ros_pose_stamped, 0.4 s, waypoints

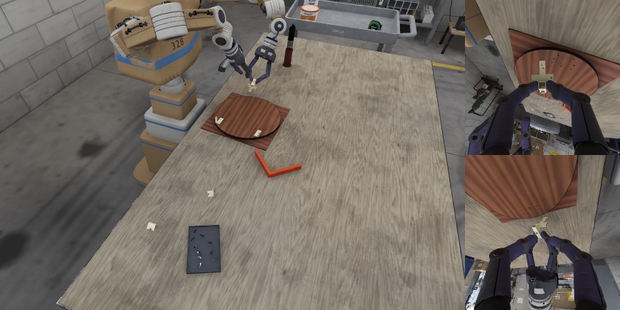R 398 -40 169, 21 46 -86, -91 42 0, 22, tips 0 -19 146, 0 19 147. L 431 18 115, -20 -52 -83, 95 12 -30, 7, tips 0 12 146, 0 -12 146. Base. Camera 765 -1105 824, -25 65 -71, 93 37 1
right_pose: {position: {x: 0.3985, y: -0.0399, z: 0.1693}, orientation: {x: -0.521, y: 0.813, z: 0.141, w: 0.218}}
right_gripper: {position: 0.0218}
right_thumb: {thumb_x: 0.0000, thumb_y: -0.0193, thumb_z: 0.1462}
right_index: {index_x: 0.0000, index_y: 0.0191, index_z: 0.1466}
left_pose: {position: {x: 0.4314, y: 0.0182, z: 0.1148}, orientation: {x: 0.604, y: 0.741, z: -0.278, w: 0.093}}
left_gripper: {position: 0.0068}
left_thumb: {thumb_x: 0.0000, thumb_y: 0.0119, thumb_z: 0.1458}
left_index: {index_x: 0.0000, index_y: -0.0115, index_z: 0.1459}
base: {forward: 0.0000, left: 0.0000, turn_left: 0.000}

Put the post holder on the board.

right_pose: {position: {x: 0.3984, y: -0.0397, z: 0.1691}, orientation: {x: -0.517, y: 0.815, z: 0.145, w: 0.218}}
right_index: {index_x: 0.0000, index_y: 0.0191, index_z: 0.1460}
left_pose: {position: {x: 0.4391, y: 0.0234, z: 0.1042}, orientation: {x: 0.282, y: 0.907, z: -0.311, w: 0.005}}
left_gripper: {position: 0.0000}
left_thumb: {thumb_x: 0.0000, thumb_y: 0.0008, thumb_z: 0.1410}
left_index: {index_x: 0.0000, index_y: 0.0033, index_z: 0.1391}
base: {forward: 0.0004, left: 0.0005, turn_left: 0.000}
